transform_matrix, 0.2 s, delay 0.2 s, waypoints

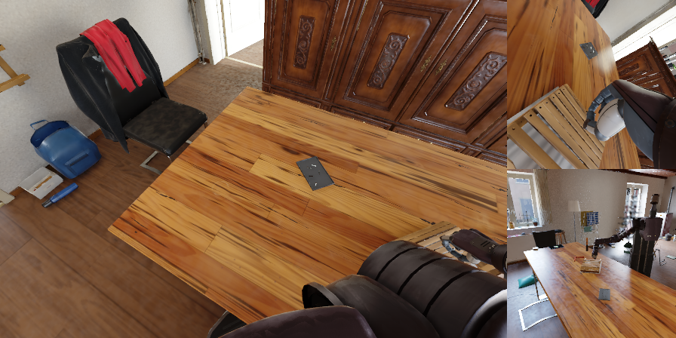R 68 -577 138, 1 -21 -98, 100 5 0, 0, tips 15 34 90, 16 45 91, 5 37 57, -8 35 50, -18 34 45. Base. Head -24 53. Camera 116 -34 735, 55 -24 -80, -41 -91 0
matrix: -0.050 0.999 0.010 0.068 0.976 0.051 -0.210 -0.577 -0.210 -0.001 -0.978 0.138; gripper: 0.000; thumb: 0.015 0.034 0.090; index: 0.016 0.045 0.091; middle: 0.005 0.037 0.057; ring: -0.008 0.035 0.050; little: -0.018 0.034 0.045
base: 0.000 0.000 0.000
head: -0.419 0.926

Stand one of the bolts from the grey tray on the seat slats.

matrix: -0.050 0.999 0.010 0.068 0.976 0.051 -0.209 -0.577 -0.210 0.000 -0.978 0.093; thumb: 0.015 0.036 0.088; index: 0.016 0.044 0.090; middle: 0.005 0.037 0.055
